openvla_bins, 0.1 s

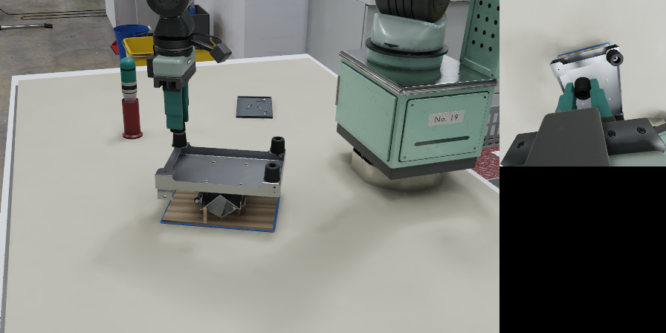R -129 -86 1081, -1 89 46, 18 -45 88, 25. Camera 591, 2 -89 -45

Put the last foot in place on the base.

123 140 122 128 129 128 1
